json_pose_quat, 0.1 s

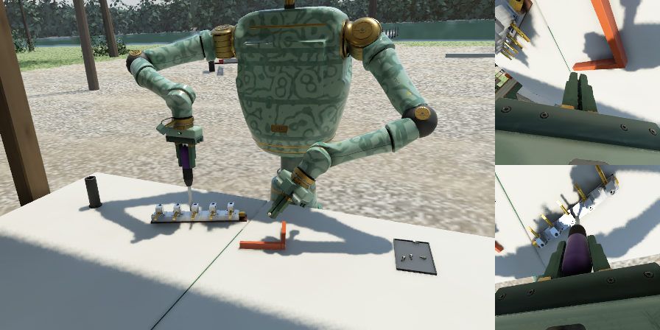R 355 -240 201, 2 0 -100, -1 -100 0, 32. L 388 69 93, 35 -54 -77, 47 81 -36, 3. Base. Camera 1300 437 618, -84 -41 -35, -42 91 -4
{"right": {"position": [0.355, -0.240, 0.201], "rotation": [0.000, -1.000, 0.004, -0.008], "gripper": 0.032}, "left": {"position": [0.388, 0.069, 0.093], "rotation": [0.241, 0.192, 0.920, -0.244], "gripper": 0.003}, "base": [0.000, 0.000, 0.000]}

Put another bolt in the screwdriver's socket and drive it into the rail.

{"right": {"position": [0.356, -0.240, 0.197], "rotation": [0.001, -1.000, 0.005, -0.008], "gripper": 0.000}, "left": {"position": [0.392, 0.018, 0.095], "rotation": [0.303, 0.242, 0.891, -0.236], "gripper": 0.000}}
